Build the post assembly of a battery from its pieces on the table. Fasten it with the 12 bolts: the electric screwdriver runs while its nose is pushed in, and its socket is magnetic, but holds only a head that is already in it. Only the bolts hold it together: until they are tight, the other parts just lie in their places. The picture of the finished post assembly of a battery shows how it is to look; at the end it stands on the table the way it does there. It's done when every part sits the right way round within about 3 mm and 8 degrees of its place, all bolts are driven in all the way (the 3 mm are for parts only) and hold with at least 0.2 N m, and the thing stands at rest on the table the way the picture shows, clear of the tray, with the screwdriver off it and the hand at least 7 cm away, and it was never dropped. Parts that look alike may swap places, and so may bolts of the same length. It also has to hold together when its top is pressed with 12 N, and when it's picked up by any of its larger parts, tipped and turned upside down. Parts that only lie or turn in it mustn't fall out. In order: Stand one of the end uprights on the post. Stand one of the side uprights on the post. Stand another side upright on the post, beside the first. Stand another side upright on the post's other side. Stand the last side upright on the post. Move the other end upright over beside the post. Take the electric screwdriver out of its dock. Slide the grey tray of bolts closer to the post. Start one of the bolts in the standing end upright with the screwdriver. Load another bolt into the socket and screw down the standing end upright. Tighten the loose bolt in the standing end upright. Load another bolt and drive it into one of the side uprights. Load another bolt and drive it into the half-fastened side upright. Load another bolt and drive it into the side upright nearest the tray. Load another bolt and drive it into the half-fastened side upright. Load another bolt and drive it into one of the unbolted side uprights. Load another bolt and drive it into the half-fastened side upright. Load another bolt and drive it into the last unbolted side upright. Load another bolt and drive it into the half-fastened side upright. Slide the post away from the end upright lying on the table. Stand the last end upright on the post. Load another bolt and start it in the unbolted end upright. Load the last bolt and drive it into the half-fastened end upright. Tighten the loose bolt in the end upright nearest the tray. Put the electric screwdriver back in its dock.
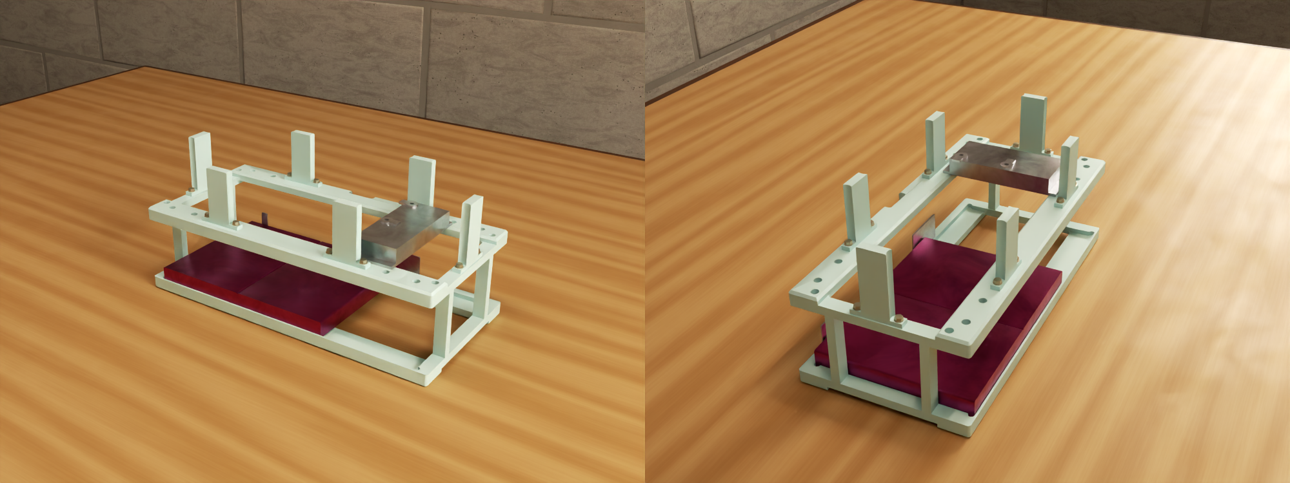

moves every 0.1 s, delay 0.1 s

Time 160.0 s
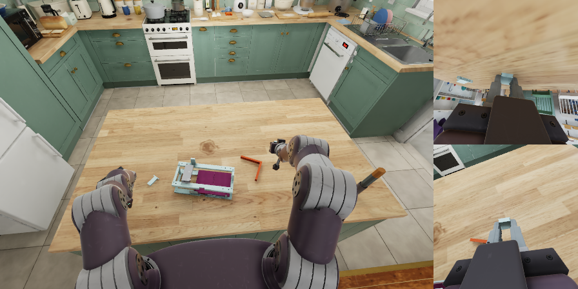C550 R581696411509564576599500488022e564604325 L380734324466577446585501448022e421639314

L501499499500500500497
L500499499500500500497
hold
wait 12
L500494499500501500500
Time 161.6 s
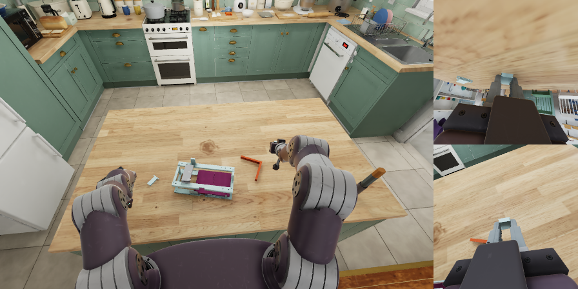C550 R581696411509564576599500488022e565604325 L380734324467577446585500448022e421639314

L500487500
L502479500496509498500
L504473501491519497500
L506474502486527496500
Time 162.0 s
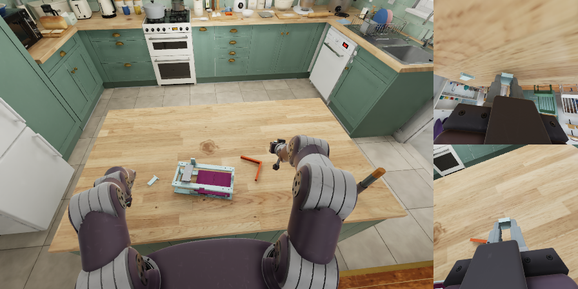C550 R581696411509564576599500488022e565604325 L380730324464577447582498442022e422634314

L507480503483532495500
L507484504482534494500
L507484505482534494500
L507483505481534494500
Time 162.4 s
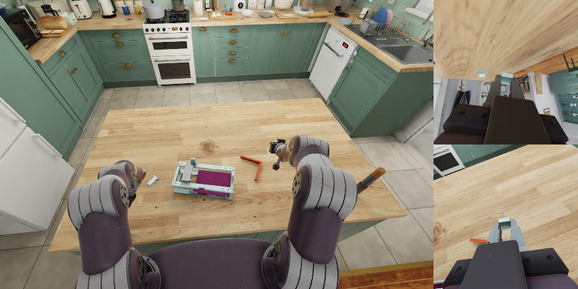C550 R581696411509564576599500488022e564604325 L383721326446568451547476415022e429625317

L508483505481534493500
L509483505480534493500
L509483506480534494500
L509483507479534495500
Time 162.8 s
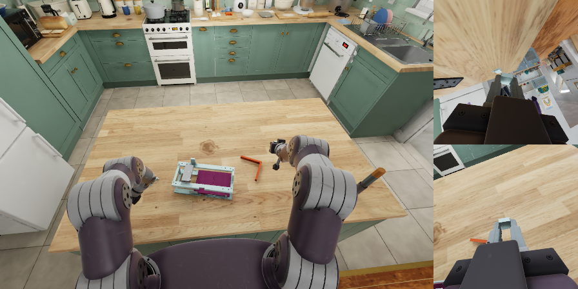C550 R581696411509564576599500488022e564604325 L386713329430562465497448414022e436617317

L510483507479534495500
L511483506479534495500
L512482507479534496500
L513485507479533497500
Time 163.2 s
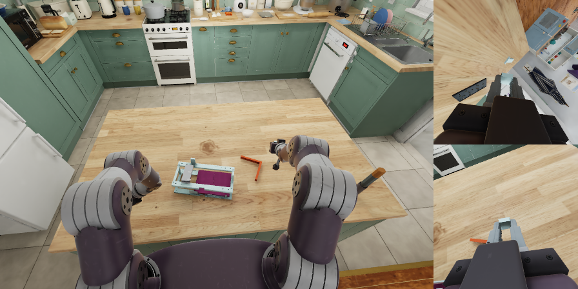C550 R581696411509564576599500488022e564604325 L391706332422560486454428448022e441607315

L516489508478533498500
L519494509479534499500
L521498509479534499500
L523500509480535499500
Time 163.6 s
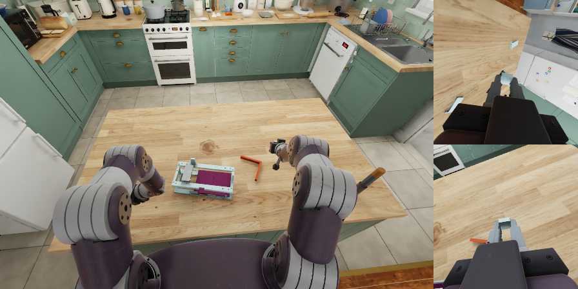C550 R581696411509564576599500488022e564604326 L398702336422562507438421503022e446599313

L524500509481535500500
L525501509481535502500
L525501509482535503497
L526501510483535504497
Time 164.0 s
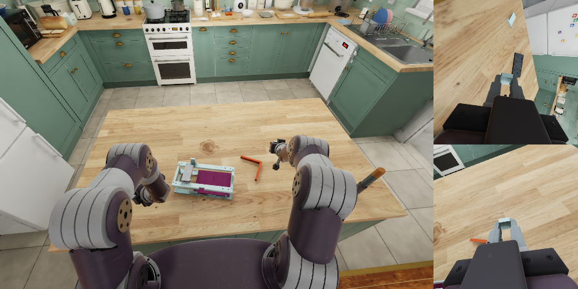C550 R581696411509564576599500488022e564604326 L410702341432567529460432561022e451595311

L528501510484535504497
L529500510485536505497
L529499510487537507497
L530499510489537508497
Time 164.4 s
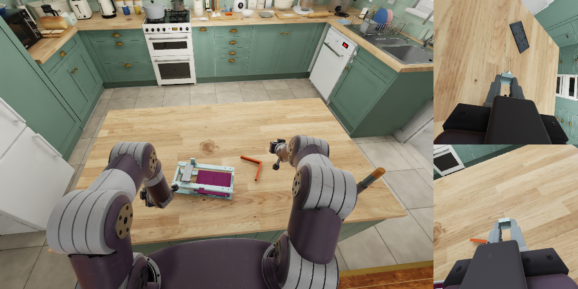C550 R581696411509564576599500488022e564604326 L421702345445571544499447585022e453593310

L531499511490537509497
L532500511492536510497e504499495
L533499511494536510497
L534498510496537511497
